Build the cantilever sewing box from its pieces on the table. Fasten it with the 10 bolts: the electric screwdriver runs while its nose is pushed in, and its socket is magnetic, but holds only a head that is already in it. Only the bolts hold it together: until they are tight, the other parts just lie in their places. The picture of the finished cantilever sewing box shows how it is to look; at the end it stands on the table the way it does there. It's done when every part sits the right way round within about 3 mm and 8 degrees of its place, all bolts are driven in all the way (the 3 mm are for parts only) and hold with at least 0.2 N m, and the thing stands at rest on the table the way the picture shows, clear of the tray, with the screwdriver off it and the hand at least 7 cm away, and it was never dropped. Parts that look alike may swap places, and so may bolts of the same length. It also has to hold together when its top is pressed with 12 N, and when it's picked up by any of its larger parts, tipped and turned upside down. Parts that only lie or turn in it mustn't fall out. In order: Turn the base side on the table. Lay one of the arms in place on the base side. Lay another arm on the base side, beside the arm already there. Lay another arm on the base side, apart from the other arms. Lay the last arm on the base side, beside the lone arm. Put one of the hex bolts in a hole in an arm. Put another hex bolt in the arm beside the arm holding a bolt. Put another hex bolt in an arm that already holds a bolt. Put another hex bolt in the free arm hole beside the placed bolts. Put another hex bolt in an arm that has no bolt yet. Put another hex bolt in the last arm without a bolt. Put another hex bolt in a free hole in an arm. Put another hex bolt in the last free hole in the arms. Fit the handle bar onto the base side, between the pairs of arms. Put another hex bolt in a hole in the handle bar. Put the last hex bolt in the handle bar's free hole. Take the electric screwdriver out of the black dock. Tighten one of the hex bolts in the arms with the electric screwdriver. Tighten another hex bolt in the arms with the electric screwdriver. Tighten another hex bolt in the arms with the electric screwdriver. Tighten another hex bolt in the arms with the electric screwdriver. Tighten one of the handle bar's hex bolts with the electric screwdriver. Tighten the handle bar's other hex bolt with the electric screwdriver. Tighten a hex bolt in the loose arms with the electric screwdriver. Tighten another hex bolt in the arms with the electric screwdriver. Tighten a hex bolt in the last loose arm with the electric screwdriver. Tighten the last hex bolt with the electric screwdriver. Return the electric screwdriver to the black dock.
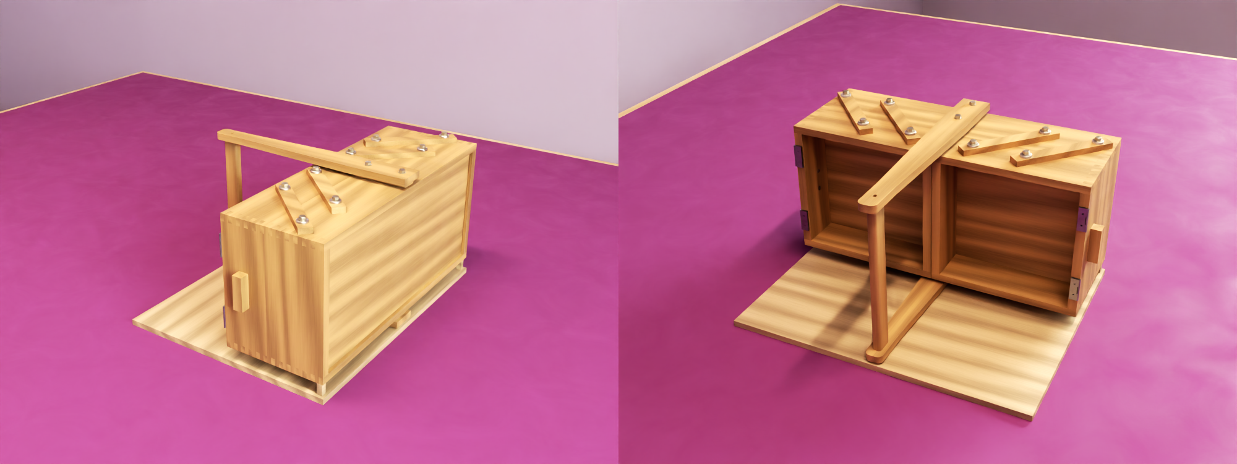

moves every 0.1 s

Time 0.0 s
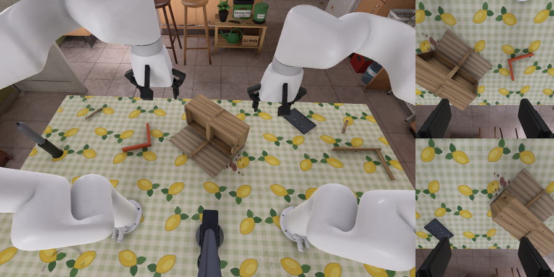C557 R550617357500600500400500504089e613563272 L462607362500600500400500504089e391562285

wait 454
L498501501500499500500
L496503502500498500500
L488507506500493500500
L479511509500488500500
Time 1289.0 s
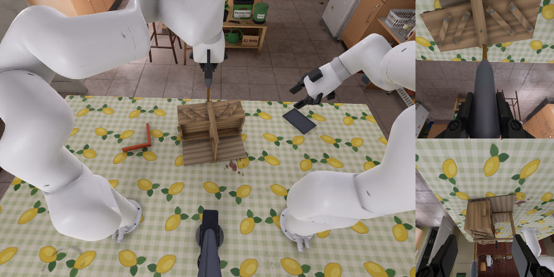C557 R586637388443582502496500400075e587557290 L500610404500594535400500501031e430558303

hold
L499510498
hold
hold
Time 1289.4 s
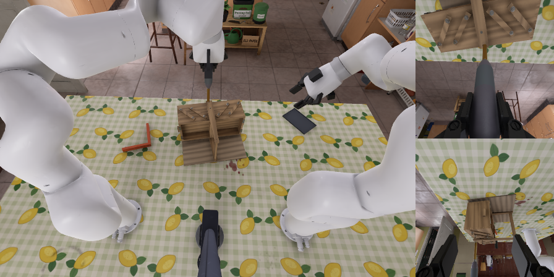C557 R586637388443582502496500400075e587557290 L500610404500594534400500501031e430558303

L501510498
hold
L500511497
hold
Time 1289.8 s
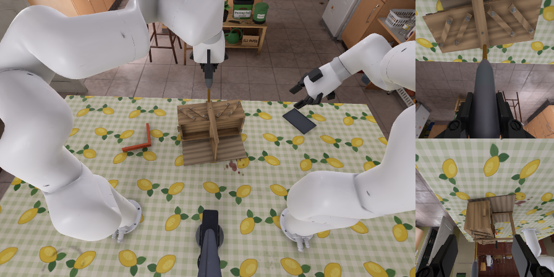C557 R586637388443582502496500400075e587557290 L500611404501594534400500502031e430558302

hold
hold
L500511497
L499512498
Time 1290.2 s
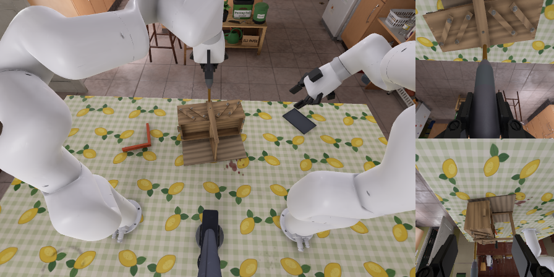C557 R586637388443582502496500400075e587557290 L500611404502594534400501502031e429558302

hold
L499510500
L499509499
hold
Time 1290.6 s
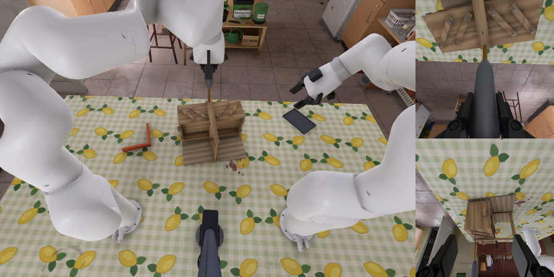C557 R586637388443582502496500400075e587557290 L500611404501594534400501502031e430558302

hold
hold
L500509498
L500510499
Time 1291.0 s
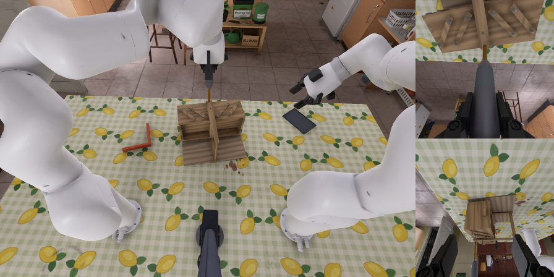C557 R586637388443582502496500400075e587557290 L500611404501594534400501501031e429558302

hold
hold
L499509499
hold
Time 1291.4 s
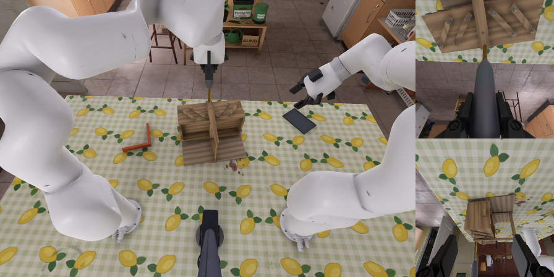C557 R586637388443582502496500400075e587557290 L500612404501594534400501502031e430558303

hold
hold
hold
hold
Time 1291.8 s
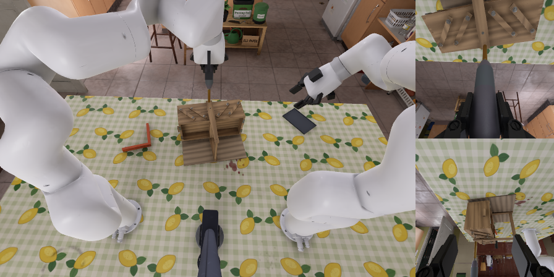C557 R586637388443582502496500400075e587557290 L500612404501594534400501502031e430558303

hold
L499509499
hold
L499509499
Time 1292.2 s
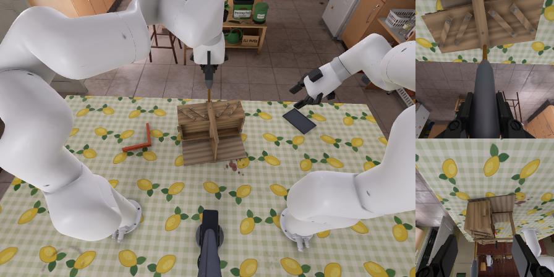C557 R586637388443582502496500400075e587557290 L500612404501594534400501502031e430558303

L499509499
hold
hold
hold
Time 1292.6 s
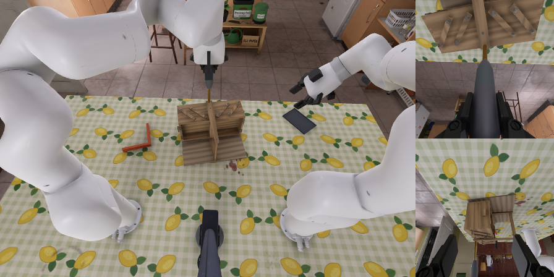C557 R586637388443582502496500400075e587557290 L500612404501594534400501502031e430558303

hold
hold
hold
hold
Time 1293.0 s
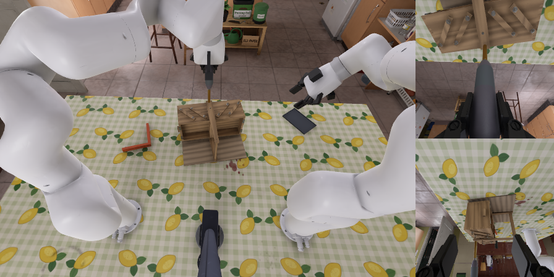C557 R586637388443582502496500400075e587557290 L500612404501594534400501502031e430558303

L499509499
hold
hold
L499509499
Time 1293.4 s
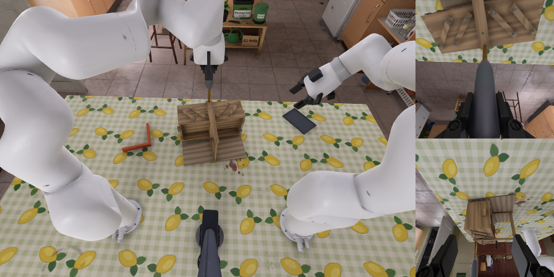C557 R586637388443582502496500400075e587557290 L500612404501594534400501502031e430558303

hold
hold
hold
hold
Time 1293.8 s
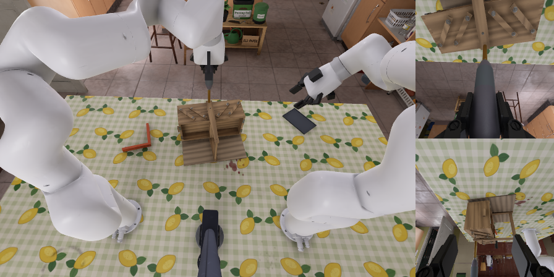C557 R586637388443582502496500400075e587557290 L500612404501594534400501502031e430558303

hold
hold
hold
hold
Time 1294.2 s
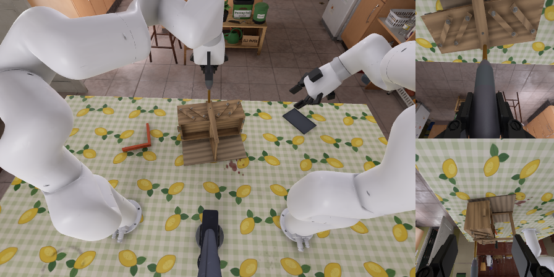C557 R586637388443582502496500400075e587557290 L500612404501594534400501502031e430558303

hold
hold
L499509499
hold
